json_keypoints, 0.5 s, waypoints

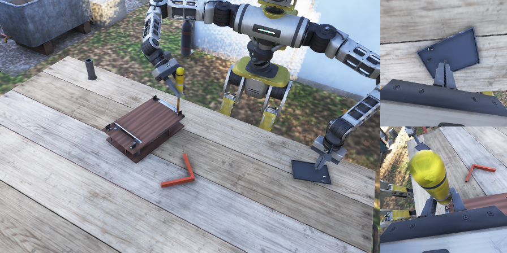R 433 -236 216, 16 75 -64, 98 -21 0, 33. L 391 384 44, 0 0 -100, -32 -95 0, 2. Base. Camera 1273 182 921, -66 -28 -70, -44 90 6
{"right": {"points": [413.2, -326.0, 292.1, 407.0, -229.9, 215.7, 458.9, -241.2, 215.8]}, "left": {"points": [390.4, 383.6, 164.0, 387.1, 373.4, 44.0, 394.0, 394.0, 44.0]}, "base": [0.0, 0.0, 0.000]}

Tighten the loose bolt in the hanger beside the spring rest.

{"right": {"points": [413.5, -326.4, 288.5, 412.2, -231.2, 212.2, 454.9, -240.5, 212.4]}, "left": {"points": [390.2, 383.8, 164.0, 387.2, 374.3, 44.0, 393.6, 393.3, 44.0]}}
